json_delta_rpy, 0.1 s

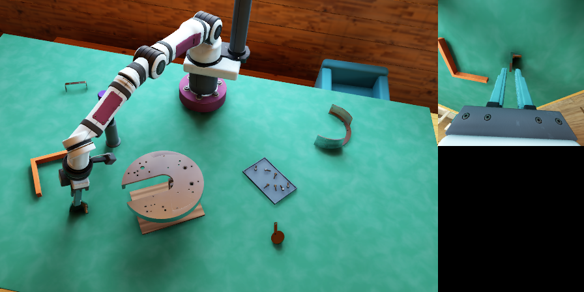R 544 -241 72, 1 -23 -97, 82 56 -12, 18. Camera 1067 175 1042, -63 -6 -77, -18 98 7

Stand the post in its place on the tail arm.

{"arm": {"position": {"x": 0.1, "y": -1.8, "z": -7.6}}}
